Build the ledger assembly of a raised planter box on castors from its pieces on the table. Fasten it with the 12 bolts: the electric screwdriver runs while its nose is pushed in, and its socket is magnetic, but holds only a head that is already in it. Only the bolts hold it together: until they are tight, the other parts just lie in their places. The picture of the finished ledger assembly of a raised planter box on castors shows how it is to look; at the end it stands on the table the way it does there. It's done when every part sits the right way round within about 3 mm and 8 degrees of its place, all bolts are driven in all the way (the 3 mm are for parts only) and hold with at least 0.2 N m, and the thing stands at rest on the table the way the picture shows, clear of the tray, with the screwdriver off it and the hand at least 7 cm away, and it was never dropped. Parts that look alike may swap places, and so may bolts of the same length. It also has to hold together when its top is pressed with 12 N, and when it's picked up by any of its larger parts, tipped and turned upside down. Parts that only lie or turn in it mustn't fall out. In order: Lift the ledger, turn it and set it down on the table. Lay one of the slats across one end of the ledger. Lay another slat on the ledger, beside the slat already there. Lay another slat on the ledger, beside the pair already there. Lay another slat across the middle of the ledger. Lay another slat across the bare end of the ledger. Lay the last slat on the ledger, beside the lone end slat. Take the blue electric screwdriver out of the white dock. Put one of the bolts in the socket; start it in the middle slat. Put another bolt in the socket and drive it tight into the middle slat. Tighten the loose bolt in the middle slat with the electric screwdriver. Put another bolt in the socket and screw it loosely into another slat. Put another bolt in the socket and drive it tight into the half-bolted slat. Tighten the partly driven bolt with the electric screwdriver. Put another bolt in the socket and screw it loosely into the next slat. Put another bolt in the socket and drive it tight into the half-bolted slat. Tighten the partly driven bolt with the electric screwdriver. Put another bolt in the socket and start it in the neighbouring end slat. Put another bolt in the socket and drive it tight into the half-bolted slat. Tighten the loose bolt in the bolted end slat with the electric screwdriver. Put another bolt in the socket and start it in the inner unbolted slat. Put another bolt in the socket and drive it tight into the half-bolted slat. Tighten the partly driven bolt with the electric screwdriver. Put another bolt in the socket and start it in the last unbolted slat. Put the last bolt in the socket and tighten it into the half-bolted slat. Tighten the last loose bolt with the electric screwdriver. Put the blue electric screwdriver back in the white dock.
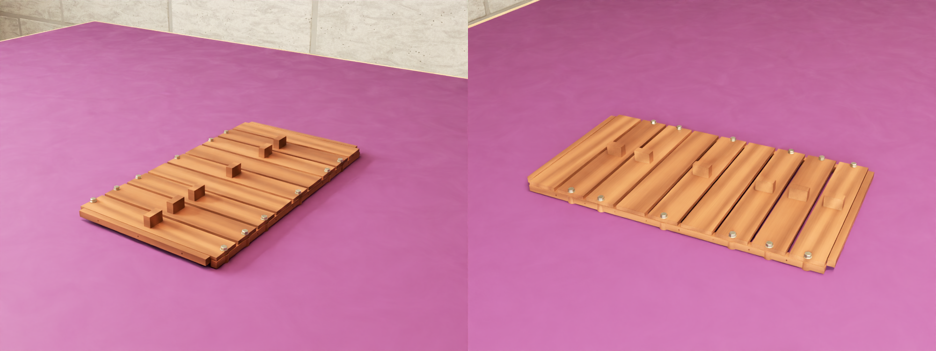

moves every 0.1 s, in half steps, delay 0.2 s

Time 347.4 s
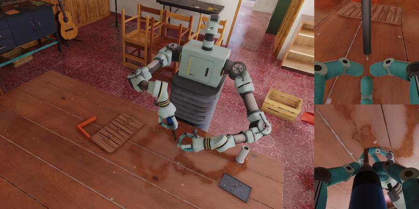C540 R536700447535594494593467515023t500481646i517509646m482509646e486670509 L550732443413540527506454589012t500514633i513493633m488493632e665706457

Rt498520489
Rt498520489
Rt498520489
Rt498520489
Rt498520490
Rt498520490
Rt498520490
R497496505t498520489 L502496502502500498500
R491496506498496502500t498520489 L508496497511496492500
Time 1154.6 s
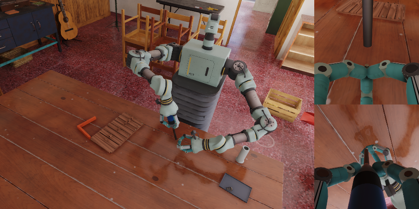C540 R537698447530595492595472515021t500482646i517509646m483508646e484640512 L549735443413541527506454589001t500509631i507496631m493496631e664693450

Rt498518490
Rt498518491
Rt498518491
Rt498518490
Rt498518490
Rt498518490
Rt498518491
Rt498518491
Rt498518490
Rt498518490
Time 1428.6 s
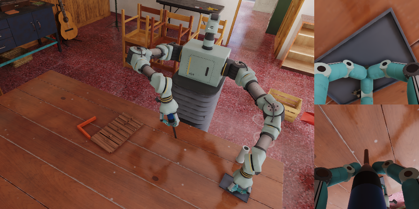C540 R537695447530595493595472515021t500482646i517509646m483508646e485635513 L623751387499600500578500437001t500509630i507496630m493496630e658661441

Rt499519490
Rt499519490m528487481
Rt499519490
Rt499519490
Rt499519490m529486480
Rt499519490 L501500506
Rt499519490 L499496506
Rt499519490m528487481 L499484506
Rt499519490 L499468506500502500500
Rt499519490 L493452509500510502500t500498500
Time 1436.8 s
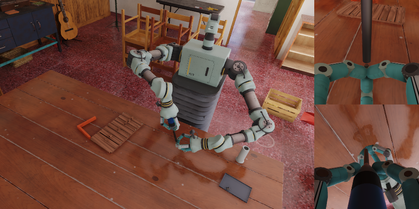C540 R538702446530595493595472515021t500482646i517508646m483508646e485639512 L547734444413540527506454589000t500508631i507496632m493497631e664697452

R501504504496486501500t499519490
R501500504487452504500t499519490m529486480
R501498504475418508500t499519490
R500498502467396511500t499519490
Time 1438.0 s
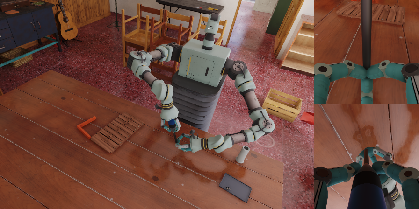C540 R539705446530595493594472518021t500482646i517508646m483508646e485641511 L547734444413540527506454589000t500508631i506496632m493497631e664697452

R499496506519564495500t499519490m529486480
R499496504500498500500t499519490
R498496502481438505500t499519490m528486480
R500496502469400509500t499519490m528487481
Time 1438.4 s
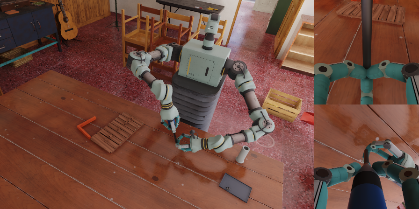C540 R539705447530595493588469465021t500482646i517508646m483508646e485642511 L547734444413540527506454589000t500508631i506496632m493497631e664697452

R502496502471408509500t499519490
R503496504485450507500t499519490m529486480
R501496504496492503500t499519490
R501496504502510500500t499519490
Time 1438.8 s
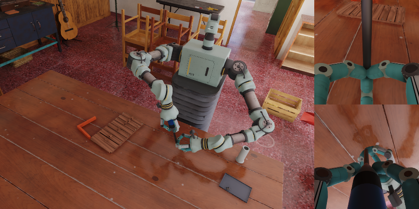C540 R539705446530595493594471516021t500482646i517508646m483508646e485642511 L547734444413540527506454589000t500508631i506496632m493497631e664697452

Rt499519490m528486481
R498496502t499519490
Rt499519490m529486480
Rt499519490
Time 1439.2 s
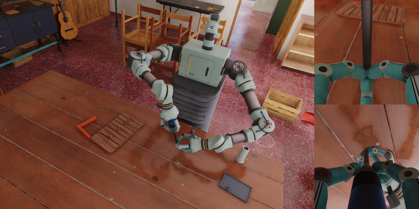C540 R539705446530595493595472515021t500482646i517508646m483508646e485641511 L547734444413540527506454589000t500508631i506496632m493497631e664697452

Rt499519490
Rt499519490m528486480
Rt499519490
Rt499519490
Rt499519490m529486480
Rt499519490
Rt499519490
Rt499519490
Rt499519490
Rt499519490
Rt499519490
Rt499519490
Rt499519490
Rt499519490
Rt499519490
Rt499519490
Rt499519490
Rt499519490
Rt499519490
Rt499519490
Rt499519490 Lm503501499
Rt499519490 Lt500501500i500500499m500499500
Rt499519490 Lt500504501i504498501m497498501
Rt499519490 Lt500504501i505498501m496497501
Rt499519490 Lt500503501
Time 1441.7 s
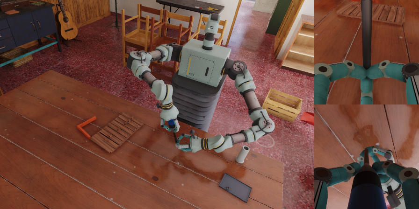C540 R539705446530595493595472515021t500482646i517508646m483508646e485641511 L547734444413540527506454589000t500508631i507496632m493496631e664697452

Rt499519490 Lm498499501
Rt499519490m528486480 Lt500503500i503498500m497499500
Rt499519490 Li502499500
Rt499519490 Lm498499500
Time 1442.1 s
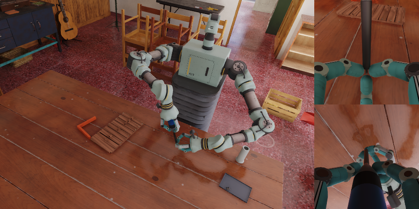C540 R539705446530595493595472515021t500482646i517508646m483508646e485642511 L547734444413540527506454589009t500512633i511494633m489494632e664697452

Rt499519490
R499494504t499519490
R499492504t499519490
R497488505t499519490 L502496502
R495480505t499519490 L508494501
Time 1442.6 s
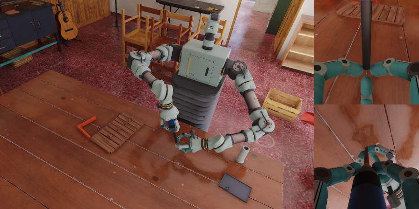C540 R539705446530595493595472515021t500482646i517508646m483508646e485642511 L547734444413540527506454589014t500515633i513493633m487493632e664697452

R493476505t499519490 L514490500
R495474505t499519490 L518488499
R495480505t499519490 L514488500
Rt499519490
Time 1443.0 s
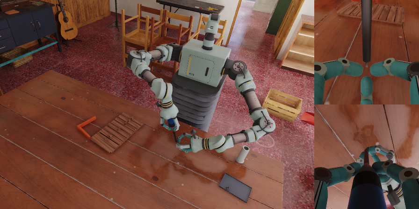C540 R538702447530595493595472515021t500482646i517508646m483508646e485640511 L549733443413540527506454589014t500515633i513493633m487493632e665696452

Rt499519490 L502496502
Rt499519490
Rt499519490
Rt498519490
Rt498519490
Rt498519490
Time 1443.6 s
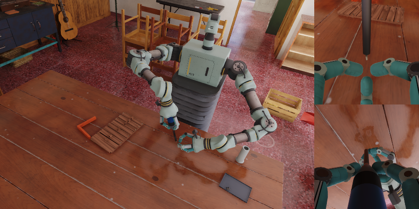C540 R538701447530595493595472515021t500482646i517508646m483508646e485639512 L550733443413540527506454589014t500515633i513493633m487493632e667696452

Rt498519490
Rt498519490
Rt498519490
Rt498519490
Rt498519490
Rt498519490
Rt498519490
Rt498519490
Rt498519490
Rt498519490
Rt498519490
Rt498519490
Rt498519490
Rt498519490
Rt498519490
Rt498519490
Rt498519490
Rt498519490
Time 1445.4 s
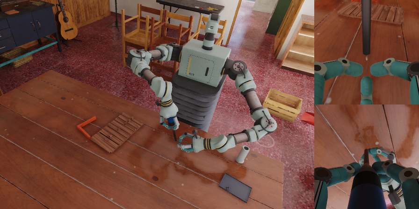C540 R538701447530595493595472515021t500482646i517508646m483508646e485639512 L550733443413540527506454589014t500515633i513493633m487493632e667696452

Rt498519490
Rt498519490
Rt498519490
Rt498519490
Rt498519490
Rt498519490
Rt498519490
Rt498519490
Rt498519490m529487480
Rt498519490
Rt498519490
Rt498519490
Rt498519490
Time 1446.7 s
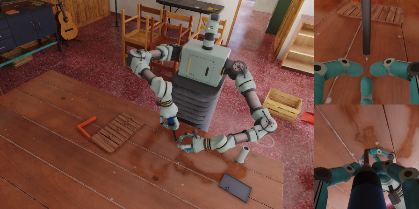C540 R538701447530595493595472515021t500482646i517508646m483508646e485639512 L550733443413540527506454589014t500515633i513493633m487493632e667696452

Rt498519490
Rt498519490
Rt498519490
Rt498519490
Rt498519490
Rt498519490
Rt498519490
Rt498519490
Rt498519490m528486481
Rt498519490
Rt498519490
Rt498519490m529486480
Rt498519490
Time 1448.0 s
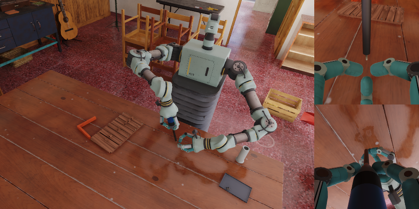C540 R538701447530595493595472515021t500482646i517508646m483508646e485639512 L550733443413540527506454589014t500515633i513493633m487493632e667696452

Rt498519489
Rt498519490m528487481
Rt498519490
Rt498519490m529486480
Rt498519490
Rt498519489
Rt498519490m528487481
Rt498519490
Rt498519490
Rt498519490m529486480
Rt498519490
Rt498519489
Rt498519490m528487481
Rt498519490
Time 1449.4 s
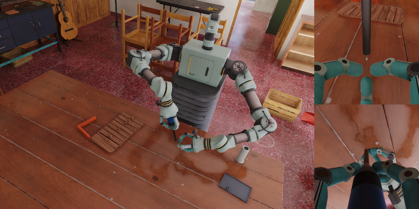C540 R538701447530595493595472515021t500482646i517508646m483508646e485639512 L550733443413540527506454589014t500515633i513493633m487493632e667696452

Rt498519490
Rt498519490m529486480
Rt498519490
Rt498519489
Rt498519490m528487481
Rt498519490
Rt498519490
Rt498519490m529486480
Rt498519490
Rt498519489
Rt498519490m528487481
Rt498519490
Rt498519490
Rt498519490m529486480
Rt498519490
Rt498519489
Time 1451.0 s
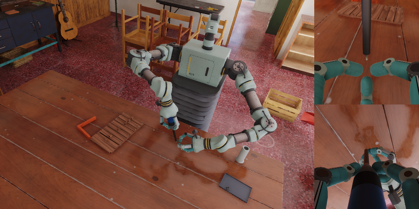C540 R538701447530595493595472515021t500482646i517508646m483508646e485639512 L550733443413540527506454589014t500515633i513493633m487493632e667696452

Rt498519490m528487481
Rt498519490
Rt498519490
Rt498519490m529486480
Rt498519490
Rt498519489
Rt498519490m528487481
Rt498519490
Rt498519490
Rt498519490m529486480
Rt498519490
Rt498519489
Rt498519490m528487481
Rt498519490
Rt498519490
Rt498519490m529486480
Rt498519490
Rt498519489
Rt498519490m528487481
Rt498519490
Rt498519490
Rt498519490m529486480
Rt498519490
Rt498519489
Rt498519490m528487481
Rt498519490
R495496505500498500500t498519490 L502496500504498497500
R487496508498496502500t498519490m529486480 L508498497513494492500
R470498513499490504500t498519490 L516498487527486481500
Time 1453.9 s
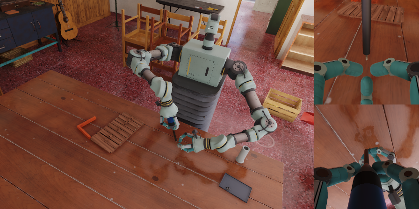C540 R538701447530595493595472515021t500482646i517508646m483508646e485639512 L550733443413540527506454589014t500515633i513493633m487493632e667696452

R450498518497484507500t498519489 L525498480546474470500e503458481
R429500524495478507500t498519490m528487481 L535498468564460459500
R411502529493472509500t498519490 L544498458579448449500
R400506533494468511500t498519490 L551500451588438443500
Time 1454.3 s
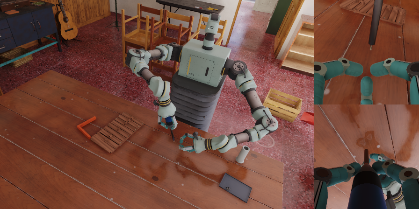C540 R534701448528596494594474519021t500482646i517508646m483508646e483639514 L553733441414544527496442581014t500515633i513493633m487493632e667693451

R396506533494466511500t498519490m529486480 L552498449590430441500
R396506533494466511500t498519490 L557500450587424439500
R396504533494464511500t498519490 L555498450584420442500
R396504535496464513500t498519490 L555498450582416442500
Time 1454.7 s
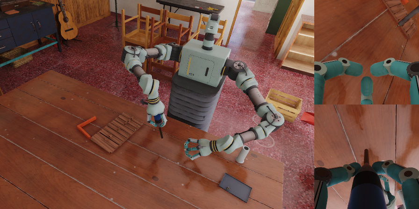C540 R517703453524597494591480537021t500482646i517508646m483508646e476638521 L561734433422558524453420537014t500515633i513493633m487493632e669681448

R396504535496464513500t498519490 L555500450578410445500
R398504535496466511500t498519490 L554500448574406445500e481442485
R398504535496466511500t498519490m528487481 L554500448568402446500
R398504535498466511500t498519490 L552498449564400447500
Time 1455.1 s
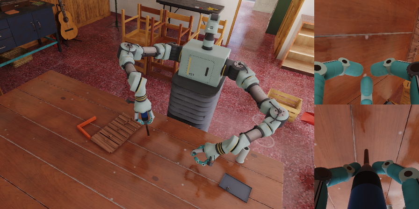C540 R499704458518598496582487556021t500482646i517508646m483508646e470637528 L571735424433572521426440469014t500515633i513493633m487493632e669671445

R396504533498464512500t498519490m529486480 L553498451560396448500
R396504533498464511500t498519490 L553500451557392450500
R396504533498464511500t498519489 L553500451551388451500
R398504535500464510500t498519490m528486481 L555502450545386454500
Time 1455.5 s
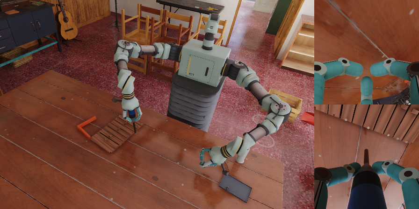C540 R481706463513599497569493572021t500482646i517508646m483508646e465637535 L581736414447583516450485415014t500515633i513493633m487493632e666662443

R396502533500464512500t498519490 L553502451541384455500
R398502533500464512500t498519490 L553502451536382458500
R398502533500464510500t498519490m529486480 L553502451530380459500
R402502532500466510500t498519490 L553502451524378460500
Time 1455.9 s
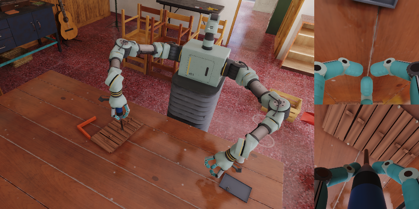C540 R463707469508600498553497585021t500482646i517508646m483508646e463638540 L590737405462592511515518403014t500515633i513493633m487493632e662656442

R404504530502466510500t498519490 L555502450520376462500
R415508526502470510500t498519490m528486481 L553502451515376465500
R431514524501476508500t498519490 L553504453509380466500
R452518518501482506500t498519489 L547508456503390469500
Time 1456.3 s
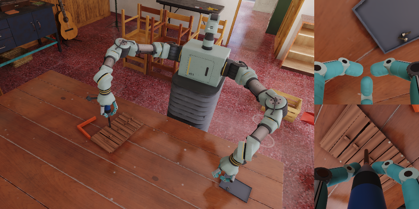C540 R445708474503600499534500594021t500482646i517508646m483508646e461639543 L600738396479598506579520442014t500515633i513493633m487493632e657652441

R472520513t498519490m529486480 L541512463500408476500e463524494
R487518506t498519490 L530514475497430482500
R498514502t498519490 L520516487498456490500
R503508504t498519490m528487481 L511514494497476494500
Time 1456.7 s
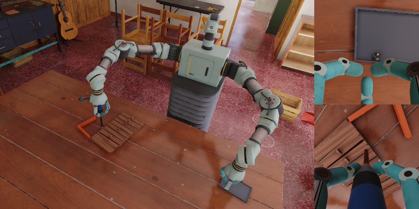C540 R435712477499600500522500598021t500482646i517508646m483508646e460641543 L608739387495600501600505505014t500515633i513493633m487493632e650652440

Rt498519490
R503496504t498519490 L502500502
Rt498519490m529486480
Rt498519490
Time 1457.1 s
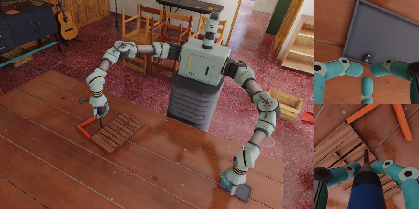C540 R434715477499600500522500598021t500482646i517508646m483508646e460642543 L611742385500600500597500526014t500515633i513493633m487493632e649655439

Rt498519490m528486481
Rt498519490
Rt498519490
Rt498519490m529486480
R502494502t498519490
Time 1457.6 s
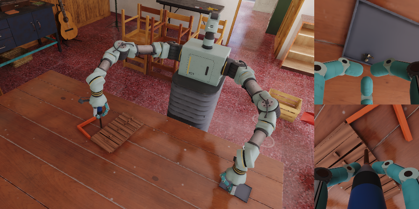C540 R434715477499600500522500598021t500482646i517508646m483508646e460642543 L611742385500600499597500526014t500515633i513493633m487493632e649655439

Rt498519490m528486481
Rt498519490
Rt498519490
Rt498519490m529486480
Rt498519490
Rt498519490
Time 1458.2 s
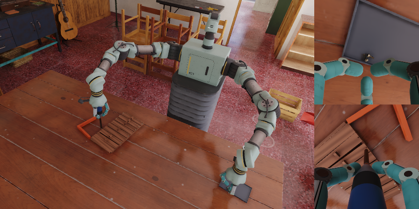C540 R434715477499600500522500598021t500482646i517508646m483508646e460642543 L611742385500600499597500525014t500515633i513493633m487493632e649655439

Rt498519490m528487481
Rt498519490
Rt498519490
Rt498519490m529486480
Rt498519490
Rt498519490m528486481
Rt498519490
Rt498519490
Rt498519489m529486480
Rt498519490
Rt498519490
Rt498519490m528487481
Rt498519490
Rt498519490
Rt498519490m529486480
Rt498519490
Rt498519490m528486481
Rt498519490
Rt498519490
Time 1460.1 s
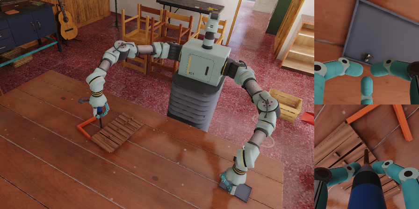C540 R434715477499600500522500598021t500482646i517508646m483508646e460642543 L611742385500600499597500525014t500515633i513493633m487493632e649655439

Rt498519489m529486480
Rt498519489
Rt498519490
Rt498519490m528487481
Rt498519490
Rt498519490
Rt498519490m528486480
Rt498519490
Rt498519490
Rt498519490
Rt498519490
Rt498519490
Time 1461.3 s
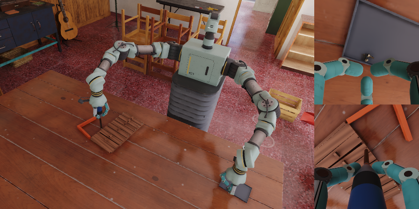C540 R434715477499600500522500598021t500482646i517508646m483508646e460642543 L611742385500600499597500525014t500515633i513493633m487493632e649655439

Rt498519490
Rt498519490
Rt498519490
Rt498519490
Rt498519490
Rt498519490
Rt498519490
Rt498519490
Rt498519490
Rt498519490
Rt498519490
Rt498519490
Rt498519490
Rt498519490
Rt498519490
Rt498519490
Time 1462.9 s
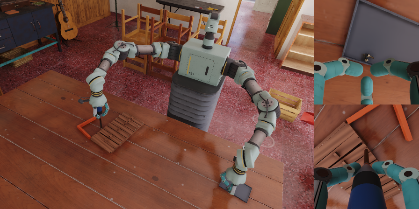C540 R434715477499600500522500598021t500482646i517508646m483508646e460642543 L611742385500600499597500525014t500515633i513493633m487493632e649655439

Rt498519490
Rt498519490
Rt498519490
Rt498519490
Rt498519490
Rt498519490
Rt498519490
Rt498519490
Rt498519490
Rt498519490
Rt498519490
Rt498519490
Rt498519490
Rt498519490
Rt498519490
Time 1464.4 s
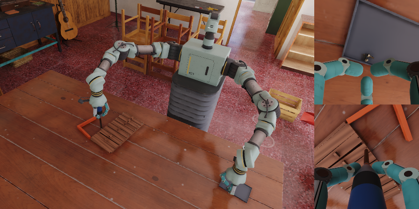C540 R434715477499600500522500598021t500482646i517508646m483508646e460642543 L611742385500600499597500525014t500515633i513493633m487493632e649655439

Rt498519490
Rt498519490
Rt498519490
Rt498519490
Rt498519490
Rt498519490
Rt498519490
Rt498519490
Rt498519490
Rt498519490
Rt498519490
Rt498519490
Rt498519490
Rt498519490
Rt498519490
Rt498519490
Rt498519490
R500500502t498519490
R498504500t498519490
R498506500t498519490
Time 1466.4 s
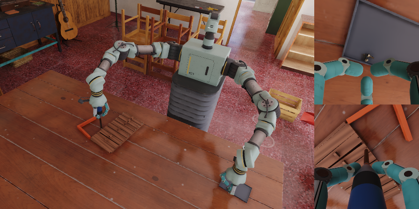C540 R434715477499600500522500598021t500482646i517508646m483508646e460642543 L611742385500600499597500525014t500515633i513493633m487493632e649655439

Rt498519490
R500500502t498519490
Rt498519490
R503498504t498519490
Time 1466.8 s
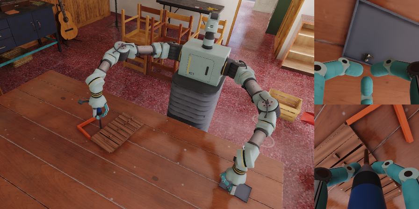C540 R434716476499600500522500598021t500482646i517508646m483508646e460643542 L611742385500600499597500525014t500515633i513493633m487493632e649655439

R503498504t498519490
R503500504t498519490
R503500504t498519490
R503502504t498519490
Rt498519490
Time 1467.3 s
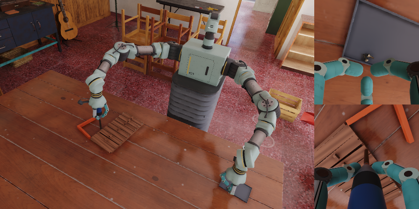C540 R433717476499600500522500598021t500482646i517508646m483508646e460644542 L611742385500600499597500525014t500515633i513493633m487493632e649655439

Rt498519490
Rt498519490
Rt498519490
Rt498519490
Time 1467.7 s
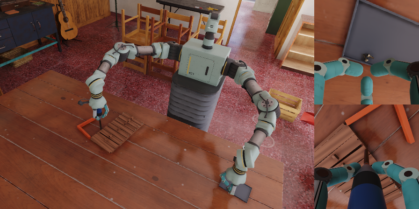C540 R433718476499600500522500598021t500482646i517508646m483508646e460644542 L611742385500600499597500526014t500515633i513493633m487493632e649655439

Rt498519490i471487480
R502494502t498519490
Rt498519490m528487481
Rt498519490
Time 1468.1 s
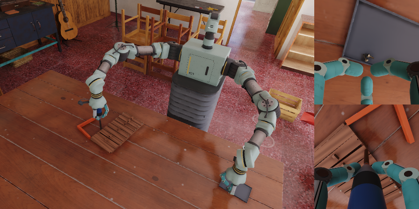C540 R434718476499600500522500598021t500482646i517509646m483508646e460644542 L611742385500600499597500525014t500515633i513493633m487493632e649655439

Rt498519490
Rt498519490
Rt498519490
Rt498519490
Rt498519490
Rt498519490
Rt498519490
Rt498519490
Rt498519490
Rt498519490
Rt498519490
Rt498519490
Rt498519490i471486480
Rt498519490
Rt498519490
Rt498519490
Rt498519490
Rt498519490
Rt498519490
Rt498519490
Rt498519490
Rt498519490
Rt498519490
Rt498519490
Rt498519490
Rt498519490
Rt498519490
Rt498519490
Rt498519490
Rt498519490
Rt498519490
Rt498519490
Rt498519490
Rt498519490
Rt498519490
Rt498519490
Rt498519490
Rt498519490
Rt498519490
Rt498519490
Rt498519490
Rt498519490
Rt498519490
Rt498519490
Rt498519490
Rt498519490
Rt498519490
Rt498519490
Rt498519490
Rt498519490
Rt498519490
Rt498519490
Rt498519490
Rt498519490
Rt498519490
Rt498519490
Rt498519490
Rt498519490
Rt498519490
Rt498519490
Rt498519490
Rt498519490
Rt498519490
Rt498519490
Rt498519490
Rt498518490
Rt498518490
R502494502t498519490m529487480
Rt498519490
R502496502t498519490m528487481
R502500502t498518490
Rt498518490
R500500502t498519490m529487480
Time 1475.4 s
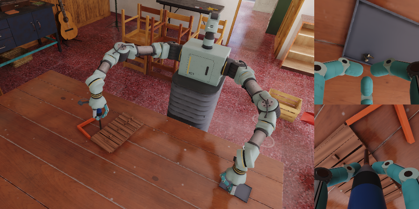C540 R433718476499600500522500598021t500482646i517509646m483508646e460644542 L611742385500600499597500525014t500515633i513493633m487493632e649655439

Rt498519490
Rt498519490m528487481
Rt498518490
Rt498518490
Rt498518490
Rt498519490m529487480
Rt498519490
Rt498518490m528487481
Rt498518490
Rt498518490
Rt498519490m529487480
Rt498519490
Rt498518490m528487481
Rt498518490
Rt498518490
Rt498519490m529487480
Rt498519490
Rt498518490m528487481
Rt498518490
Rt498518490
Rt498519490m529487480
Rt498519490
Rt498518490m528487481
Rt498518490
Rt498518490
Rt498519490m529487480
Rt498519490
Rt498518490m528487481
Rt498518490
Rt498518490
Rt498519490m529487480
Rt498519490
Rt498518490i472485480m528487481
Rt498518490
Rt498518490m529487480
Rt498519490m529486480
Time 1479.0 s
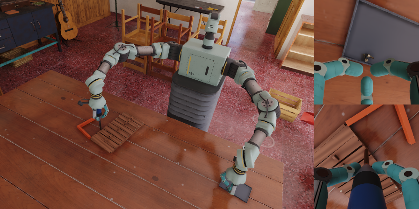C540 R433718476499600500522500598021t500482646i517508646m483508646e460645541 L611742385500600499597500525014t500515633i513493633m487493632e649655439

Rt498519490
Rt498519490
Rt498518490
Rt498518490i471486480
Rt498519490
Rt498519490
Rt498519490
Rt498518490
Rt498518490
Rt498518490
Rt498519490
Rt498519490
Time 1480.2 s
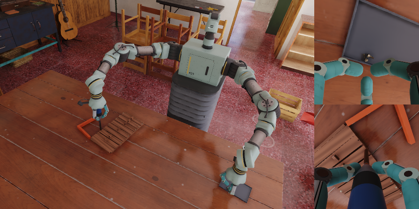C540 R433718476499600500522500598021t500482646i517508646m483508646e461645541 L611742385500600499597500525014t500515633i513493633m487493632e649655439

Rt498518490
Rt498518490
Rt498518490
Rt498518490
Rt498518490
Rt498518490
Rt498518490
Rt498518490
Rt498518490
Rt498518490
Rt498518490
Rt498518490
Rt498518490
Rt498518490
Rt498518490
Rt498518490
Rt498518490
Rt498518490m528486480
Rt498518490
Rt498518490
Rt498518490
Rt498518490
Rt498518490
Rt498518490
Rt498518490
Rt498518490
Rt498518490
Rt498518490
Rt498518490
Rt498518490
Rt498518490
R503496504t498518490
Rt498518490
R503498506t498518490m529486480
Rt498518490
R503498504t498518490
Rt498518490
